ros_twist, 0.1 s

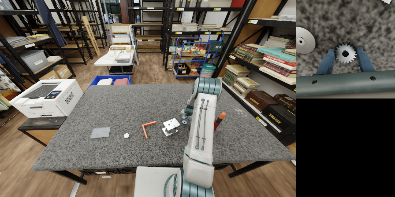R 554 -162 13, -1 0 -100, 59 81 0, 43. Base. Camera 8 153 765, 75 2 -66, 3 -100 0

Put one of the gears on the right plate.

twist: {linear: {x: -0.005, y: -0.001, z: 0.020}, angular: {x: 0.00, y: 0.00, z: 0.00}}
gripper: {position: 0.033}
cmd_vel: {linear: {x: 0.000, y: 0.000}, angular: {z: 0.00}}
